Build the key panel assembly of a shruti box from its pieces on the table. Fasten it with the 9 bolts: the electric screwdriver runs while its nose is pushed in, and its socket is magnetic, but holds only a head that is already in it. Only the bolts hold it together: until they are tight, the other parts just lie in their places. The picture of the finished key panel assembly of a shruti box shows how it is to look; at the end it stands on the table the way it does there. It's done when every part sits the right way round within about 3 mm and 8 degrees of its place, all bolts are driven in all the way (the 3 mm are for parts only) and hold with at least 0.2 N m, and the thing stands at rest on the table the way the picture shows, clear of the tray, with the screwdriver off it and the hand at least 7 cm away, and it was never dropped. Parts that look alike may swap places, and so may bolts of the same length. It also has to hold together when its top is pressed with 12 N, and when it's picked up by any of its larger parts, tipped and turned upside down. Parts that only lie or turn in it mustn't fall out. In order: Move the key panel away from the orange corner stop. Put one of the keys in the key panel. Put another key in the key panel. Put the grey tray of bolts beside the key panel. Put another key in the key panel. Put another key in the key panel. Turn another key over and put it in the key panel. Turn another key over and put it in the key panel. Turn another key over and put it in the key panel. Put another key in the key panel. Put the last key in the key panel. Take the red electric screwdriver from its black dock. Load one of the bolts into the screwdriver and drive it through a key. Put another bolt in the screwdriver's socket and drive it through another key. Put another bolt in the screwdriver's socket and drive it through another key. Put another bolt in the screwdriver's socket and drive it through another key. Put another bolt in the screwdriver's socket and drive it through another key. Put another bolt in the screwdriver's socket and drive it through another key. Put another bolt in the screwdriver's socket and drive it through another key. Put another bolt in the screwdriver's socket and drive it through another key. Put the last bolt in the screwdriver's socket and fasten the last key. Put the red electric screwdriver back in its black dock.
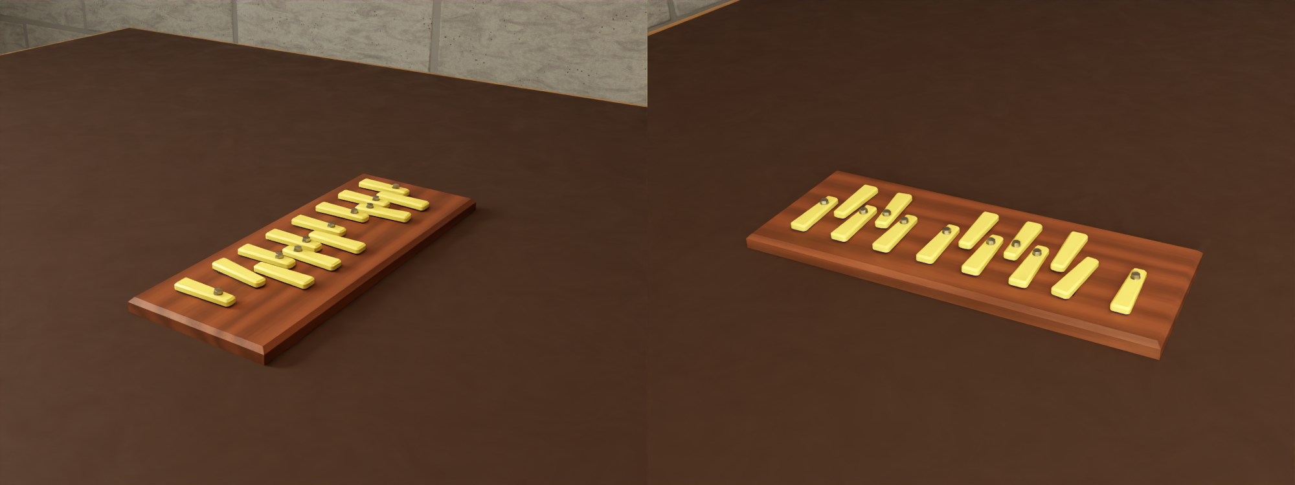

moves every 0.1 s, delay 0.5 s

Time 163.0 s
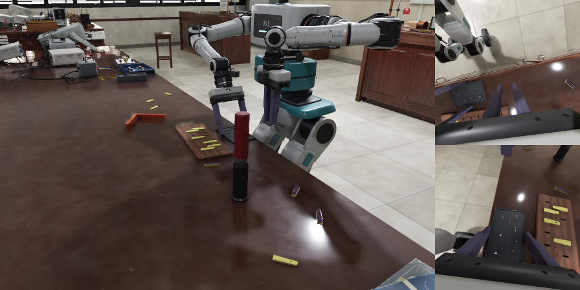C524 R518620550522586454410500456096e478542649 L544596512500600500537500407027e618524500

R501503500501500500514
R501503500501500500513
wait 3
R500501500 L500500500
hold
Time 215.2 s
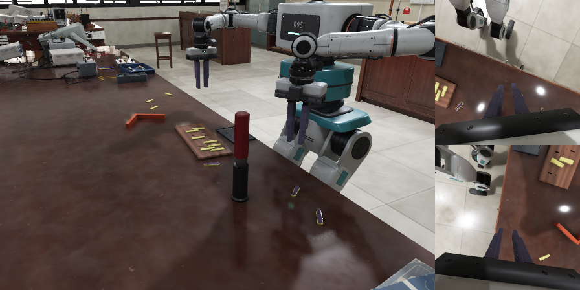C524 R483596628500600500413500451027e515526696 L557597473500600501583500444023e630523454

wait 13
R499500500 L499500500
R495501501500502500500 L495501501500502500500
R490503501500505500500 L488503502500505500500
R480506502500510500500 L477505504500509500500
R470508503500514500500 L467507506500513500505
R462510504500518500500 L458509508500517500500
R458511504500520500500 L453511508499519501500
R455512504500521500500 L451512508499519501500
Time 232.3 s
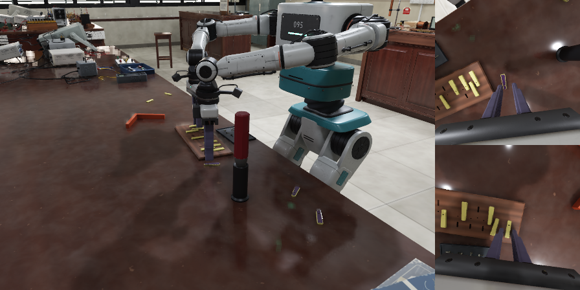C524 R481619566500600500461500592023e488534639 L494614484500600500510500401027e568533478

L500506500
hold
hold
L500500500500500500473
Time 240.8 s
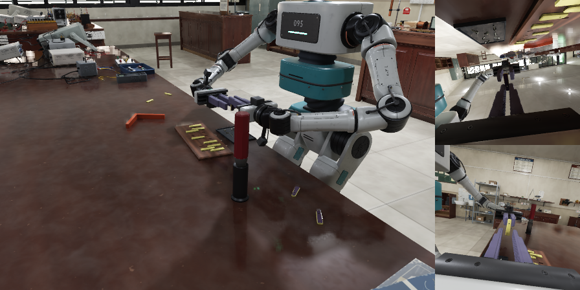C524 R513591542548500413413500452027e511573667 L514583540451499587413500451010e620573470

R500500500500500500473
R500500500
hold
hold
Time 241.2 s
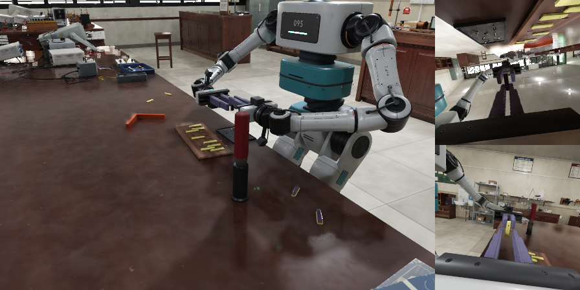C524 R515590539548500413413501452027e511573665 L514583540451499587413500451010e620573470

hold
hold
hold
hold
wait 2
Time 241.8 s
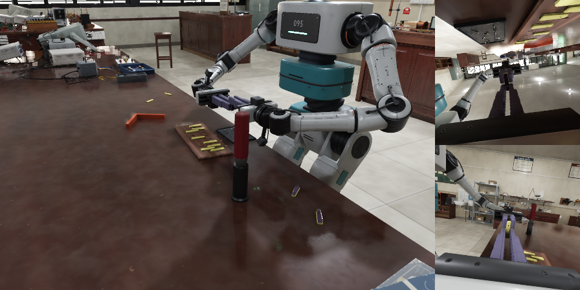C524 R515590539548500412412501452012e511573665 L514583540451499587413500451010e620573470

hold
hold
hold
L500500500500500500517
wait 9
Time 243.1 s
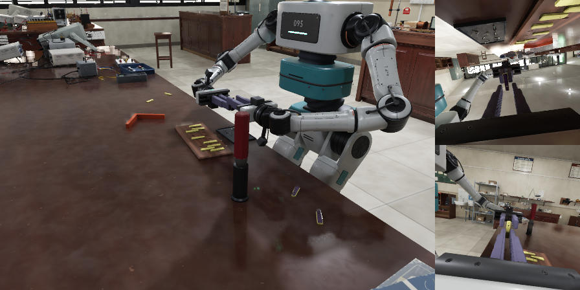C524 R515590539548500413413501452012e511573665 L514583540451499587413500451027e620573470

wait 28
R498499503 L501499498
R496498508 L503496493
R493500511503498502500 L508492484498501499500
R489502511506495504500 L513489475496503498500
R489505508512490508500 L516489465490507496500
R491508503518485512500 L519492458482512493500
R492510500520483516500 L521495454477515491500
R491511498520482518500 L521497452476515491500
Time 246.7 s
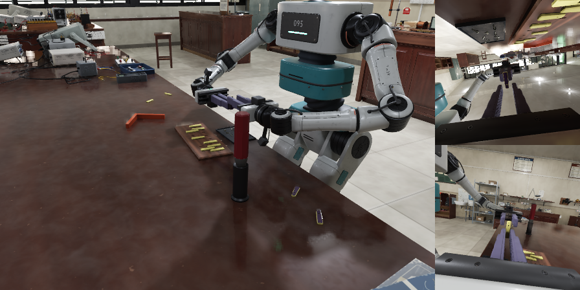C524 R514590541549501413413501451012e511573666 L515581538452499588412500452027e621573469

R490511499519482519500 L521499452476515493500
R488510499518483521500 L521500452475516494500
R487509500516483522500 L521505451474516495500
R487509500515483523500 L520510449474516497500
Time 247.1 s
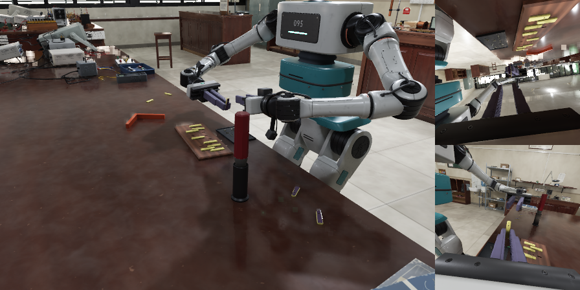C524 R509592544561525425422500437012e503564662 L523577522464520591407499463027e622561462

R486509499513483524500 L520514447474516499500e488478497
R485508498512483524500e496472463 L520515447473516500500
R485508498510482525500 L520514446473516502500
R484507498508482525500 L519514446474516503500
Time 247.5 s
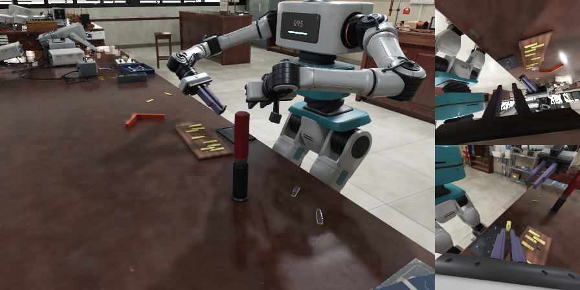C524 R504597543564561454442500419012e493552645 L532577502487555583401499485027e615548457

R484506499506483526500 L517515446474516505500
R483506498504483526500 L515516446474516506500
R480507497502480522500 L514516447475515507500
R476509496501477516500 L512518450477514508500
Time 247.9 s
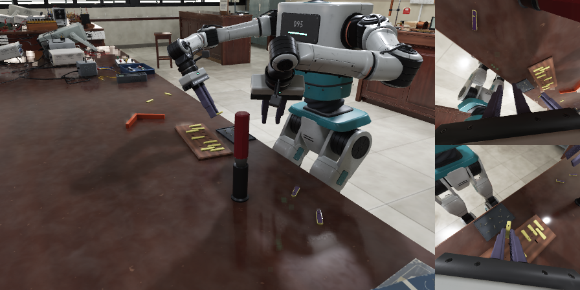C524 R498601543546587483465500406012e490540628 L541583479504582557400499509027e610539456

R475512496500474509500 L509527464484510506500
R475514498499473504500 L504538483492505503500
R480516501499479501500 L501541495
R487517501500488500500 L501535498
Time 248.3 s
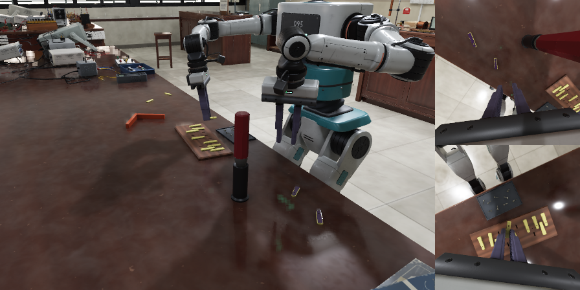C524 R490604542512599498491499400012e490532618 L548590455506598520405499532027e616535455

R493516500500495500500 L502525499
R498515500500498500500 L502517500
R500511500 L501509500
L500503500
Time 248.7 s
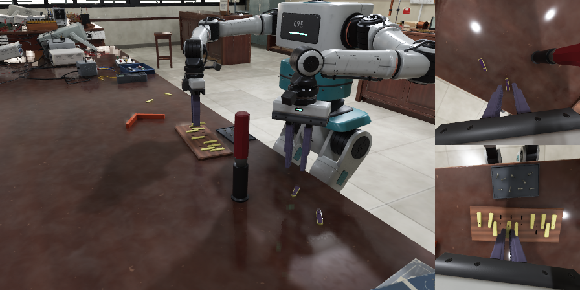C524 R480609541500600500529500404012e491532615 L552603443500600501410500544027e625537454

hold
hold
hold
hold
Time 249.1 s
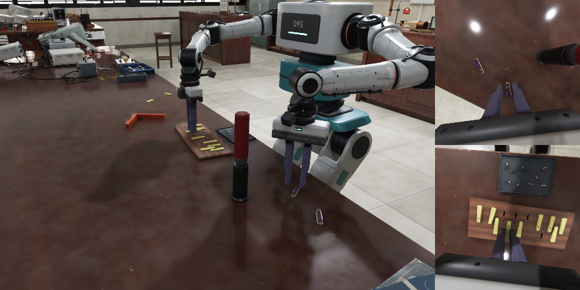C524 R477616541501600500537500407012e492535614 L552613442500600500410500544027e625540455

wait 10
R500502500
R501505499
R501507499
R500506500
R500504500
hold
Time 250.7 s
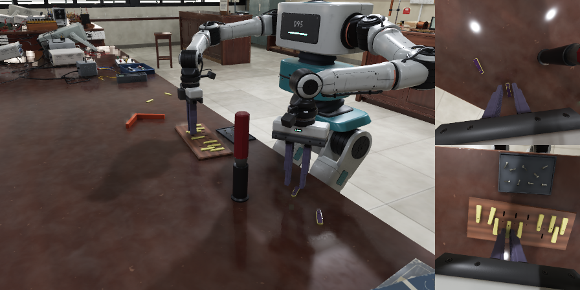C524 R477616541501600500537500407012e492536614 L552614442500600500410500543027e626540455

hold
hold
hold
hold
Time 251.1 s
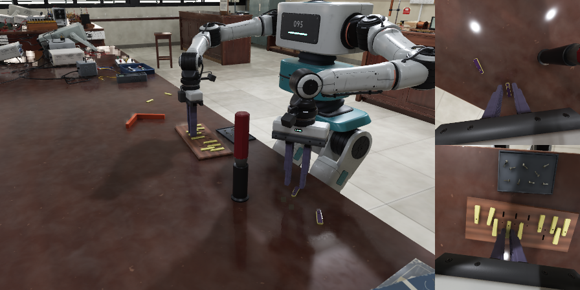C524 R477619541501600500537500407012e493537613 L552614442500600500410500543027e626540455

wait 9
R500500500500500500515
R500500500500500500511
hold
hold
hold
hold
hold
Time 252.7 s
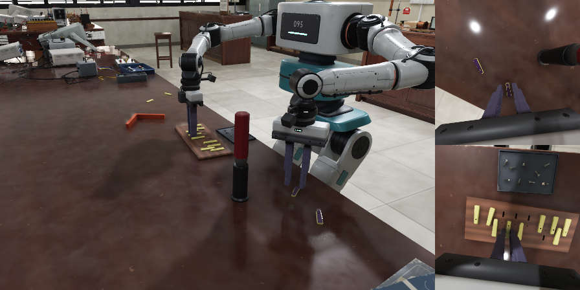C524 R477619541501600500537500407014e493537613 L552614442500600500410500543027e626540455

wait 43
L500502501
L500506502
L501511502
L502515503
L501515502
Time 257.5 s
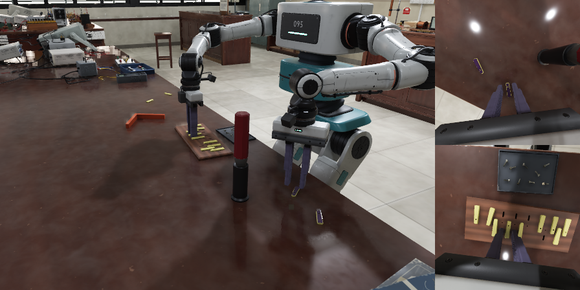C524 R477619541501600500537500407023e493537613 L552614442500600500410500543027e626540455

L500513501
L500509500
hold
hold
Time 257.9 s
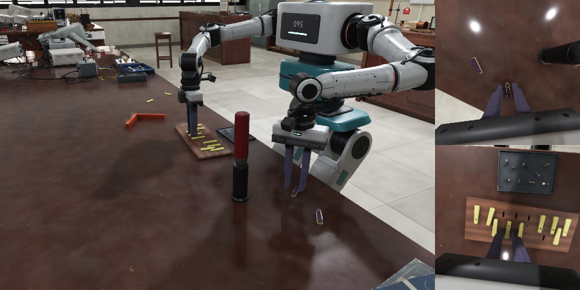C524 R477619541501600500537500407023e493537613 L553617443500600500410500543027e626541455

L500499500500500500473
hold
L500500500
hold
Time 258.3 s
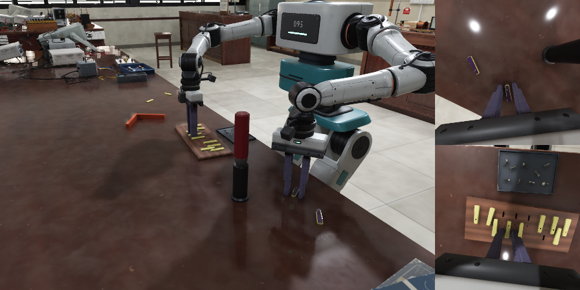C524 R477619541501600500537500407023e493537613 L553622443500600500410500543027e625543455

hold
hold
hold
hold
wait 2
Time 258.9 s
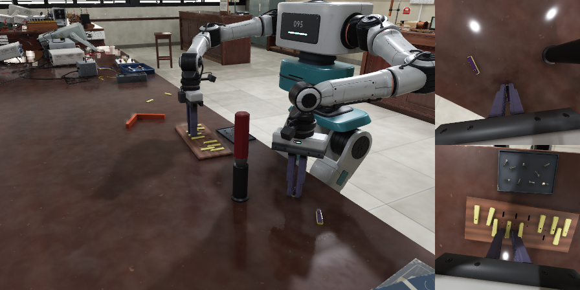C524 R477619541501600500537500407023e493537613 L553622443500600500410500543010e625543455

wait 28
R500499500 L500499500
R500495500 L500494500
R500488499 L499486500
R501479500 L499474502
R503473501500502500500 L499463504e502486498
R506476501500511500500 L499454503
R511483501500521500500 L498452505502499499500
R517489502500526499500 L495460519509494496500
R520492504500527495500 L490470534515490494500
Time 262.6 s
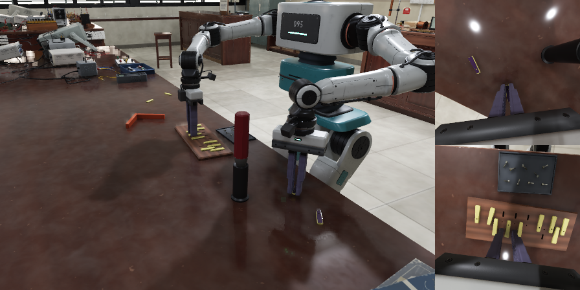C524 R477617541501600500537500407023e492536613 L553619443500600500410500543010e626542455

R519496505500523486500 L486483546520487492500
R519497503499519478504 L483491552523486492500
R519497501497517475500 L482496554524486494500
R519496501495517475500 L482496555524485496500
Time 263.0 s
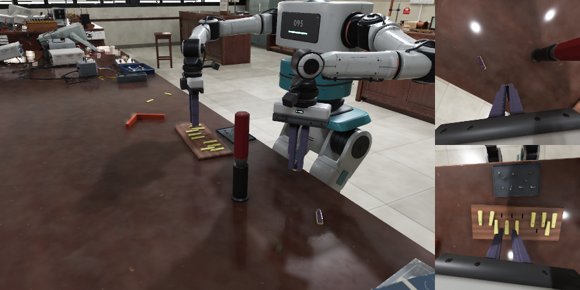C524 R480607541500600500521500402023e491531615 L552600445500600501410500543010e626536454

R518495501492517475500 L481496556525485497500
R518494501491516476500 L479495555525486498500e496514504
R518493501490516477500 L479496555525486499500
R517492499488517478500 L479498554524485501500
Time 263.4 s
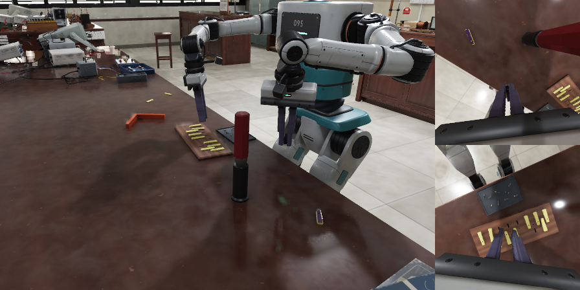C524 R488604543514599498489499401023e491533618 L548591461507597525404500528010e614537455

R516492500487517478500 L479504551524485503500
R515492500485516478500 L478509548523485504500
R514491500484516480500 L478511546523486505500
R513490500483517481500 L478512545522486506500
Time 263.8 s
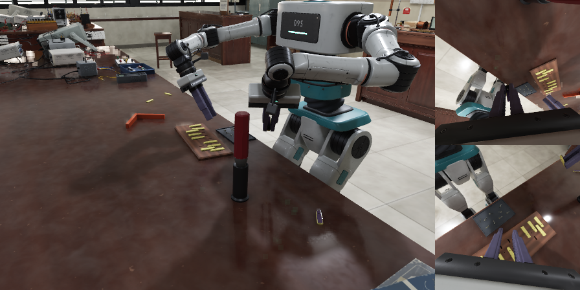C524 R497602543550584479461500408027e490541627 L538589488502578563400500504010e610543457

R512490500481517482500 L479513545522485507500
R510491500480516483500e525527534 L480513543521485508500e512537519
R508491501481515485500 L482512538519487508500
R507492502484513488500 L485509532515489508500
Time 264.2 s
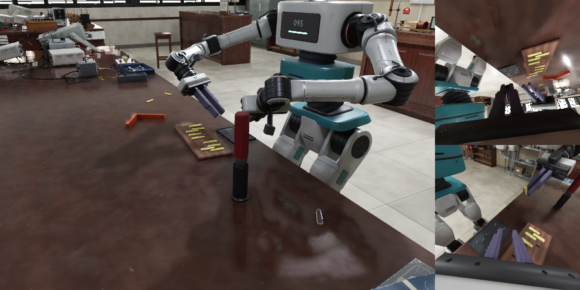C524 R504599543565558450439500421027e493553644 L528590510485551584402500482010e613553460

R505495502488509492500 L489506523510492506500
R503497501492506496500 L494503514506495503500
R502498499 L497502506
hold
